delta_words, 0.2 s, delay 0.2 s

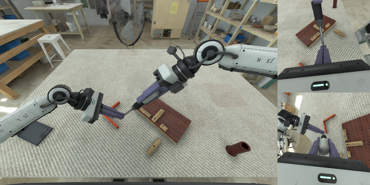R 21 325 248, -64 77 -5, 71 62 32, 34. L -88 440 240, 71 70 5, 7 0 -100, 2. Base. Head 0 48. Camera 554, 0 74 67, 100 0 0

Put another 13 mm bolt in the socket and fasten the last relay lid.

R up 1 tipaway 0 close 34 L right 0 tipaway 0 open 14
